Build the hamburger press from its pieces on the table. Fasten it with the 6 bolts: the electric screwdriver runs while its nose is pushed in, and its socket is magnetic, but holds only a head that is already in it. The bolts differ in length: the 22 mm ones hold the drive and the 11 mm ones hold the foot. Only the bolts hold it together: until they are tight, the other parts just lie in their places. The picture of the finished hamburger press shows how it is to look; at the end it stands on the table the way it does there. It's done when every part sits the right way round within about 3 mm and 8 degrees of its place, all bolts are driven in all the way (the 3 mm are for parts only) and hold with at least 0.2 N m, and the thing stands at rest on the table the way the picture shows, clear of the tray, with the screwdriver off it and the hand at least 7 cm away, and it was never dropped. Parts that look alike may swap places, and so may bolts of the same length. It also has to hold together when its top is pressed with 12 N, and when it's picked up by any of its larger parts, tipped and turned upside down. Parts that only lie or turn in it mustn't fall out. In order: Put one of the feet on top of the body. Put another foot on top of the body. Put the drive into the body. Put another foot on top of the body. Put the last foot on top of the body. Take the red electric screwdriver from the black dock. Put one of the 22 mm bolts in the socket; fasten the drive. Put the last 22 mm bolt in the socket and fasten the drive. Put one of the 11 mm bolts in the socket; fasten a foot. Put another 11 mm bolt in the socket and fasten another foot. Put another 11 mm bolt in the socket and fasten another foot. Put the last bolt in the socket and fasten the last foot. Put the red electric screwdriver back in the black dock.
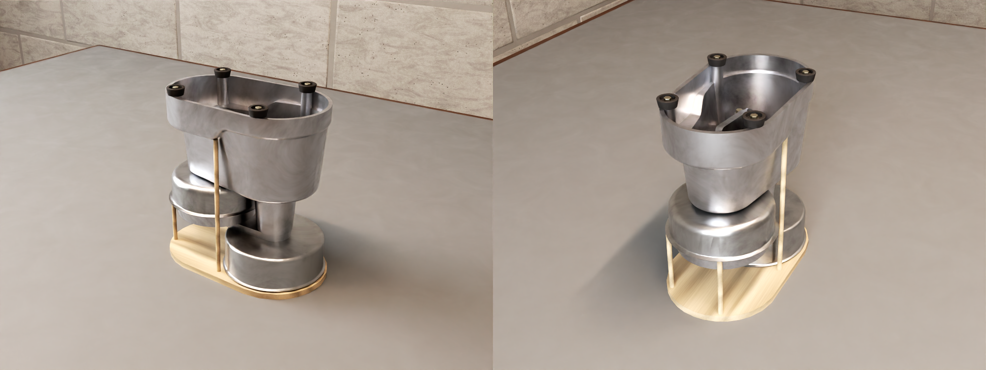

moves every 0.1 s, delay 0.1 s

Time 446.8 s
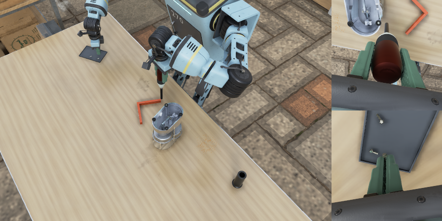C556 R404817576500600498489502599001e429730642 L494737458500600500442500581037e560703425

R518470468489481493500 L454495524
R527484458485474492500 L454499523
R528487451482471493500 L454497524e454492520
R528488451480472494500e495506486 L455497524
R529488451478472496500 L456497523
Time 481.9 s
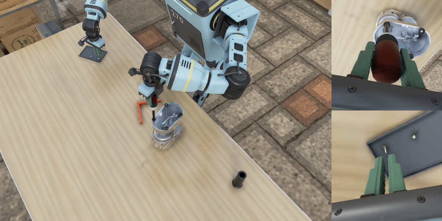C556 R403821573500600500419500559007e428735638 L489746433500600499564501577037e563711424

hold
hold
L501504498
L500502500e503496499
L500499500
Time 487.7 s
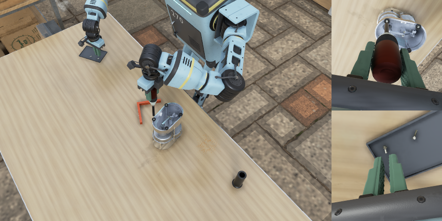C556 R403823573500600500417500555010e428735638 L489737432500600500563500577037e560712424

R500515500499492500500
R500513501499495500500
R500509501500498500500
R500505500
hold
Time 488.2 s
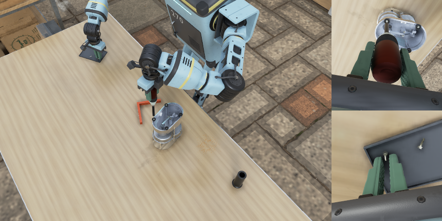C556 R403828573500600500412500548010e428738636 L489737432500600500563500577037e560712424

hold
R500500500500500500490
hold
hold
hold
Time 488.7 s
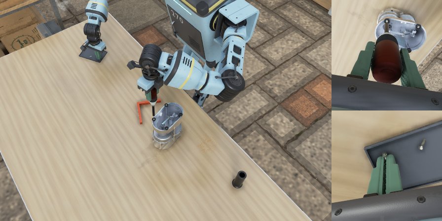C556 R403828573500600500412500548001e428738636 L489737432500600500563500577037e560712424

hold
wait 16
R500499500 L499499502
R500491501 L494499508e497493501
R500480500 L488498517e492486502
R501466497499499499500 L479497528e483480505
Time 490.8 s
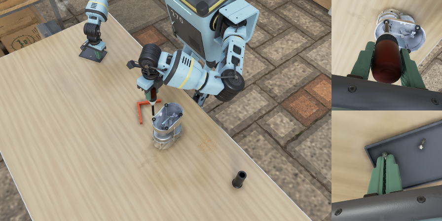C556 R403827573500600500412500548001e428737637 L488737434500600500563500577037e560711424

R506459491497497497500 L472497537e475475509
R514465476492492494500 L468495541e470472513
R523477462487487491500 L468496541
R527485454484485491500 L469497540e464490517
R528487451482485491500 L469496540
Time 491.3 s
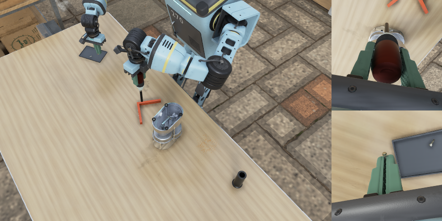C556 R410809561510598486407515534001e427733638 L472736456500600500563500577037e541698432

R529488451481485492500 L469495540
R530489453480485493500 L470497539
R529489453479486494500e499511485 L475497533e472494521
R528489452479487494500 L482498524
R528488452479487495500 L489498513
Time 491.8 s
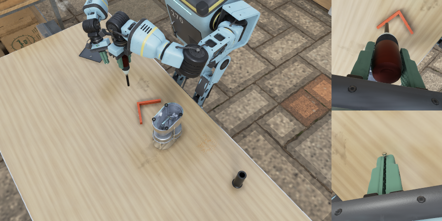C556 R425802534531585457406533497001e426739629 L457735476500600500563500577037e524695444

R528487453478487496500 L495499506
R527486453477489497500
R527487453477490498500
R527487454477490499500
R528486453476491499500
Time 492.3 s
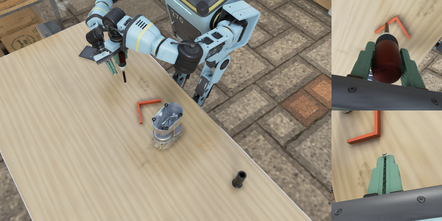C556 R440795507547560435412529462001e429751616 L455734479500600500563500577037e523695445

R528486454476493499500
R527486455475494500500
R526486457476495501500
R523485462479496501500
R515481475485498500500
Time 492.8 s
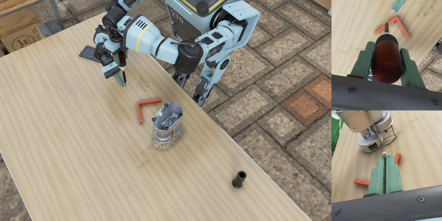C556 R453788484556530423418509444001e437765602 L455734479500600500563500577037e523695445

R507478488492499500500
R503482496e495493497
R501489499
R500495500
hold
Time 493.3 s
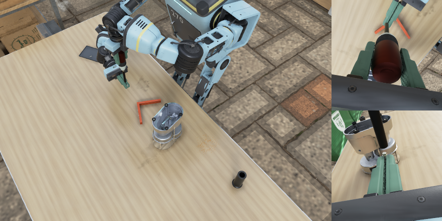C556 R457778477558519421419500441001e439766597 L455734479500600500563500577037e523695445

L500499500
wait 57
L501500500
L504503498
L506505496
L505506496
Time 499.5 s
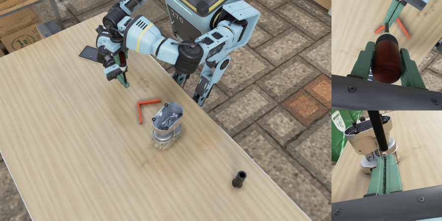C556 R457778477558519421419500441001e439766597 L456735478500600500563500577037e524696445

L503506498
L501505499
L500502500500497500500
L500501500500489500500
L501500500500481500500
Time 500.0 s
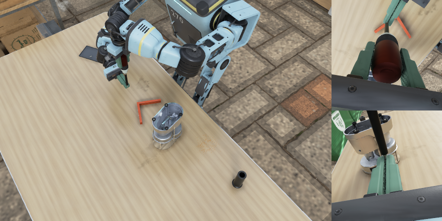C556 R457779477558519421419500441001e439766597 L457738477500600500560500580037e525698443

R500498500 L501500500500473500500e502496500
L500500501500468500500
L500499501500467500500
L500500501500467500500
L500499500500467500500e501494500
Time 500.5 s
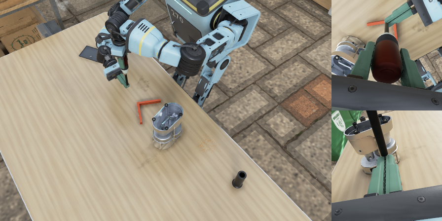C556 R457778477558519421419500441001e439766597 L457738477500600500516500599037e525696443

L500499500500467500500
L500499500500467500500
L500498500500469500500
L500499500500475500500
L500500500500484500500
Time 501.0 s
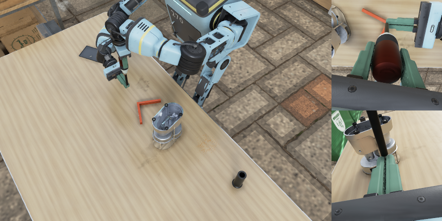C556 R457778477558519421419500441001e439766597 L457738477500600500455500589037e526695443

L500499500500492500500
hold
hold
hold
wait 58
R500500500500500500515
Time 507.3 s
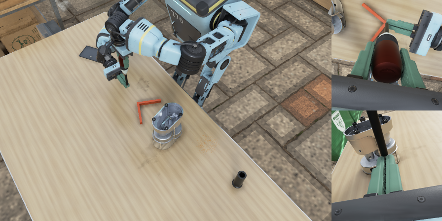C556 R457778477558519421419500441001e439766597 L457738477500600500442500581037e526694443

R500500500500500500510
hold
L500499500
R497499503
R493498509
R490497514
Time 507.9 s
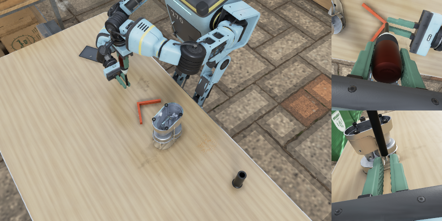C556 R456778478558519421419500441011e438766598 L457738477500600500442500581037e526694443

R490496514
R492497510
R497499505
hold
R500500500 L500499500
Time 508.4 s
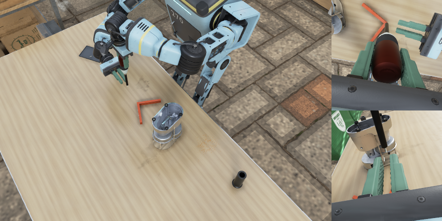C556 R453777483558519421419500441011e437765602 L457738477500600500442500581037e526694443

hold
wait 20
L503499497e505497498
L509499490
L517498480
L526499470
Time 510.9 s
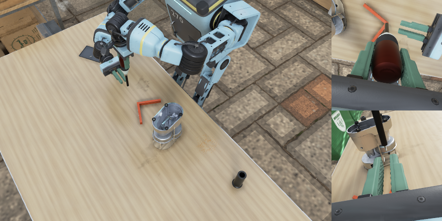C556 R452777483558519421419500441011e437765602 L459738474500600500442500581037e530694440

R498501503500500502505 L532497463
R494504509501499506500 L534498461e540501478
R487510519502498512500 L534499462
R479517531503496518500 L534498462
R473518538503494522500 L533496461
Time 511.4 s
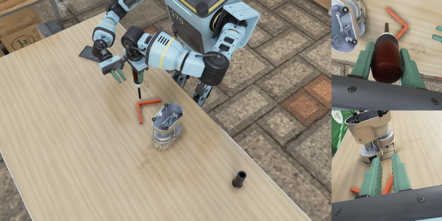C556 R450780487557526422420494440016e435764606 L475739455500600500442500581037e547696430

R472523542505493524500 L534499460e540504490
R473522542505492524500 L534499461
R471520542505490524503 L534497461
R472524543506489523500 L532500462
R470520542506488522495 L530498463
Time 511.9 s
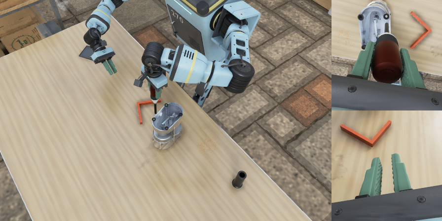C556 R433792512547559435442465426019e431752623 L495738431500600500442500581037e572700424

R470521543507487522500 L524502472e525503499
R470521543508486521500 L513509484
R471521543509486520500e497485514 L505511495
R469520543509485520500 L501505499
R470520543509484519500 L500501501
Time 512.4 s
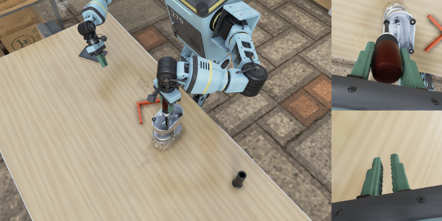C556 R419803534534581453475460412014e429746630 L504741420500600500442500581037e579702423

R470521544510484518500
R470519544511483517500
R470518544512483515500
R470518544512483514500
R471517542512483513500
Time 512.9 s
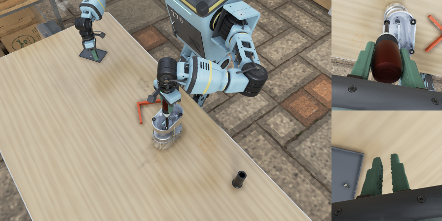C556 R403813558516597479516477404014e429742636 L504741421500600500442500581037e579702423

R476515536511485511500 L500499500
R482511527509489508500
R489507517506493505500
R494503509
R497501504501499501500
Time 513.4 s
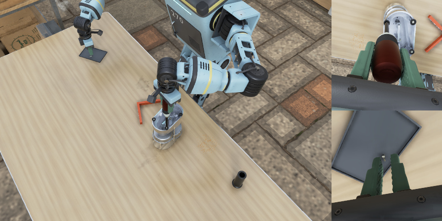C556 R391821576501600500542499409014e430741638 L504741421500600500442500581037e579702423

hold
R501500499
hold
hold
hold
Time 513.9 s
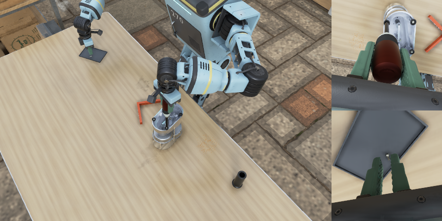C556 R391821577500600500542500409014e430741638 L504741421500600500442500581037e579702423

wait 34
L500501500
L500503501
L500504501
L500503500
L500502500
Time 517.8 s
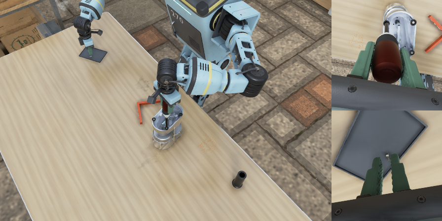C556 R391821577500600500542500409014e430741638 L504743421500600500442500581037e579703423

L500502500
L501502500
L501502500
hold
L500500501
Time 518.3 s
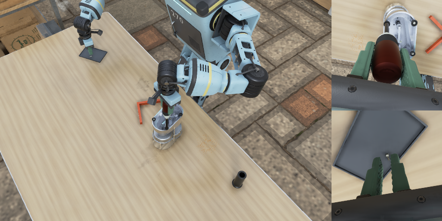C556 R391821577500600500542500409014e430741638 L504745421500600500442500581037e580703423

L500500501
hold
L500500500
hold
hold
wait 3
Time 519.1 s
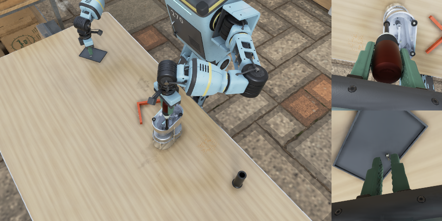C556 R391821577500600500542500409014e430741638 L504745421500600500442500581037e580703423

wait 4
L500501500
L500502500
L500504500
hold
L500504500
hold
L500504500
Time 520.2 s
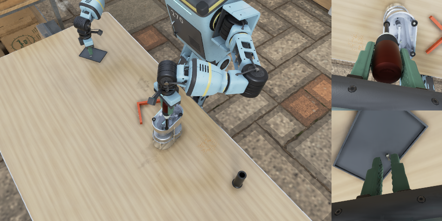C556 R391821577500600500542500409014e430741638 L504745421500600500442500581037e580704423

hold
L500504500
hold
L500504500
hold
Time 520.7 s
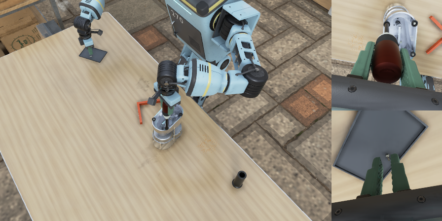C556 R391821577500600500542500409014e430741638 L504746421500600499442500581037e580704423

L500504500
hold
L500505500
hold
hold
